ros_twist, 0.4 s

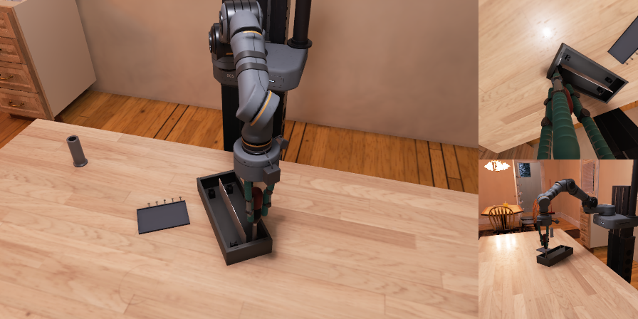R 647 180 168, 1 1 -100, 26 -97 0, 31. Base. Camera 1294 323 886, -74 -21 -64, -27 96 -1

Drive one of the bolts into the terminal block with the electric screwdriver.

twist: {linear: {x: 0.001, y: 0.000, z: -0.005}, angular: {x: 0.00, y: 0.00, z: 0.00}}
gripper: {position: 0.000}
cmd_vel: {linear: {x: 0.000, y: 0.000}, angular: {z: 0.000}}
